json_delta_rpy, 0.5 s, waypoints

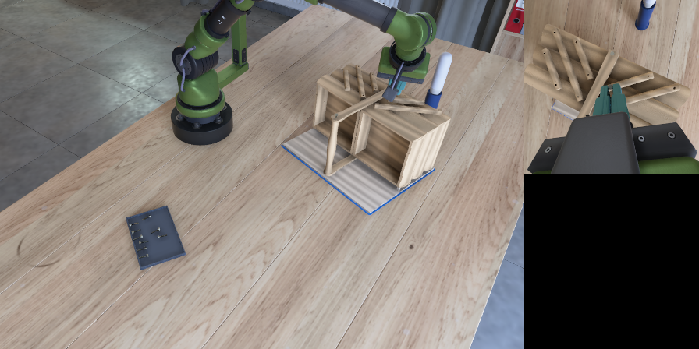R 459 163 977, -18 49 -86, 94 33 -1, 6. Camera 708 -728 1533, -41 59 -69, 82 57 1

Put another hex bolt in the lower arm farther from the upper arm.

{"arm": {"position": {"x": -0.3, "y": 0.2, "z": -7.0}, "rotation": {"roll": -0.1, "pitch": 0.0, "yaw": -0.1}, "grip": 0.00}}
